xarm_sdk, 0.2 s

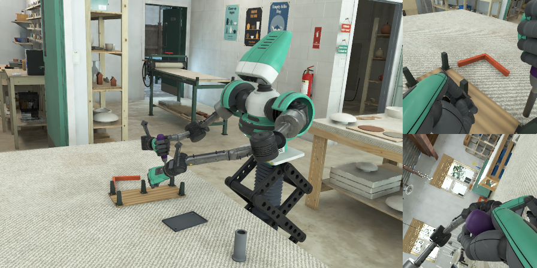R 480 -69 231, -66 70 26, 72 70 -5, 0, tips 35 63 103, 20 35 71, 5 36 68, -9 33 63, -22 32 60. L 568 -34 64, -33 -55 -77, -86 51 0, 0, tips 21 -44 81, 18 -47 124, 6 -43 74, -10 -40 66, -22 -39 60. Base. Camera 1181 1371 686, -49 -84 -25, -87 49 5
right.set_servo_cartesian([480.4, -69.2, 231.3, -11.4, -74.8, -34.8])
right.set_gripper_position(0)
right.move_thumb(35.5, 62.6, 103.3)
right.move_index(19.6, 35.2, 71.3)
right.move_middle(5.4, 36.3, 68.3)
right.move_ring(-9.3, 32.6, 62.7)
right.move_little(-22.2, 31.7, 59.6)
left.set_servo_cartesian([568.3, -34.4, 63.8, 179.8, -39.7, -120.4])
left.set_gripper_position(0)
left.move_thumb(20.6, -43.9, 80.5)
left.move_index(17.6, -47.4, 124.4)
left.move_middle(5.7, -43.5, 73.9)
left.move_ring(-9.6, -39.9, 66.0)
left.move_little(-22.2, -39.2, 59.8)
base.move(0.0, 0.0, 0.0)

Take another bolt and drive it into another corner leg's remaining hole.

right.set_servo_cartesian([458.3, -68.6, 252.3, 16.0, -80.5, -61.6])
right.move_thumb(34.2, 64.9, 102.2)
right.move_index(21.4, 45.2, 55.3)
right.move_middle(6.4, 46.2, 58.1)
right.move_ring(-10.1, 43.8, 55.0)
right.move_little(-22.0, 42.0, 48.8)
left.set_servo_cartesian([568.1, -34.4, 63.7, 179.8, -39.7, -120.4])
left.move_thumb(20.6, -44.0, 80.6)
left.move_index(16.9, -47.8, 124.0)
left.move_middle(5.7, -43.5, 74.0)
left.move_ring(-9.6, -39.9, 66.1)
base.move(0.0, -0.1, 0.0)
